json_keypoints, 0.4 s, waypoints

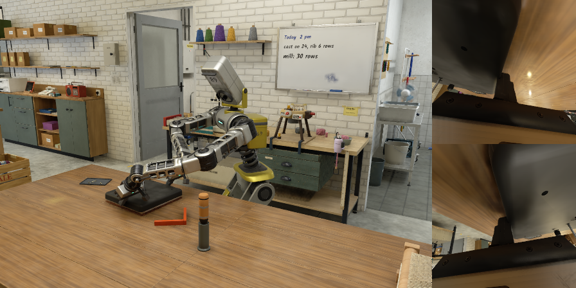R 408 48 39, 38 -47 -80, 78 62 1, 0. L 636 224 40, 35 -50 -79, 80 60 -3, 0. Base. Camera 597 1740 666, -25 -94 -24, -97 25 0
{"right": {"points": [362.5, 104.3, 134.5, 400.5, 42.0, 38.7, 416.1, 54.5, 38.9]}, "left": {"points": [593.2, 284.1, 134.5, 643.5, 230.0, 39.5, 627.6, 217.9, 40.0]}, "base": [0.0, 0.0, 0.000]}

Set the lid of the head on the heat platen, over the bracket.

{"right": {"points": [364.0, 106.8, 134.3, 406.7, 46.5, 39.2, 422.0, 59.3, 40.1]}, "left": {"points": [587.5, 276.0, 131.6, 634.3, 218.6, 36.6, 617.8, 206.8, 37.8]}, "base": [-0.4, 0.0, -0.001]}
